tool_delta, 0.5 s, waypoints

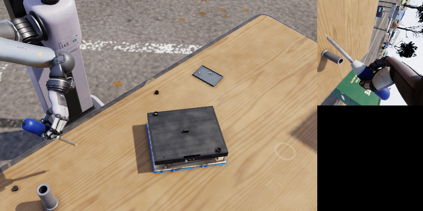R -308 758 540, -62 59 -51, 65 2 -76, 31, tips 14 18 104, 17 62 105, 3 62 105, -10 62 103. Base. Camera 1788, 1 77 64, 100 -1 0

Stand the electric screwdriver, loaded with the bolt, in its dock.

R455541538501456503485t499516496i500490498m500497500r500498499 B500500500
